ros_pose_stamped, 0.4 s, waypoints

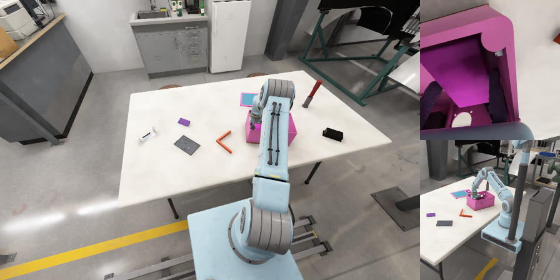R 621 -267 836, 3 7 -100, 36 93 7, 72. Base. Camera 14 166 1564, 61 -16 -78, -25 -97 0
pose: {position: {x: 0.6207, y: -0.2665, z: 0.8363}, orientation: {x: 0.182, y: 0.983, z: 0.035, w: 0.008}}
gripper: {position: 0.0720}
base: {forward: 0.0000, left: 0.0000, turn_left: 0.000}

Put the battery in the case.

pose: {position: {x: 0.6195, y: -0.2677, z: 0.8482}, orientation: {x: 0.183, y: 0.983, z: 0.035, w: 0.008}}
base: {forward: 0.0000, left: -0.0002, turn_left: 0.000}
